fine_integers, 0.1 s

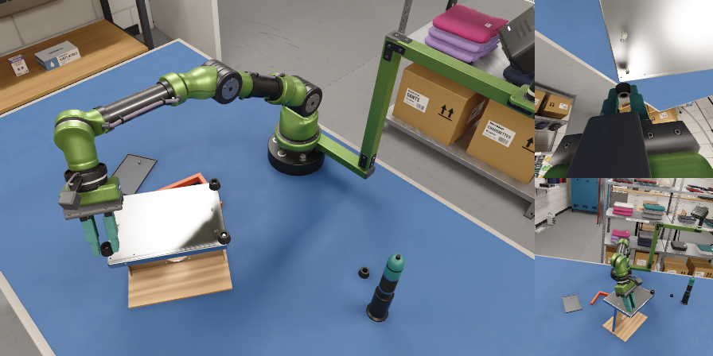R 616 79 233, 21 37 -90, -87 49 0, 23. Camera 737 625 913, -49 -49 -72, -72 70 1
61606,7897,23254,-13803,23707,3044,2262

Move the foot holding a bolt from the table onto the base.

61740,7751,22249,-13613,23700,3030,0
